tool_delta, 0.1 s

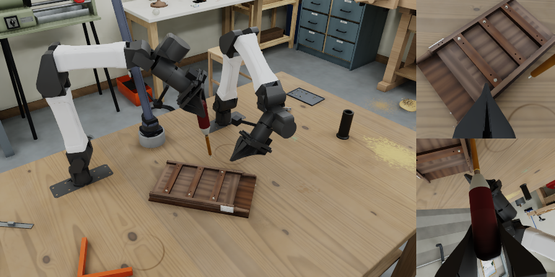R -26 538 909, 78 62 -4, 14 -11 98, 35. L 67 693 875, -53 78 -34, -44 8 89, 0. Camera 782, -1 58 82, 100 2 0

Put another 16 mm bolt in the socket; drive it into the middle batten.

R507500489496510484495 L514498535490497503500
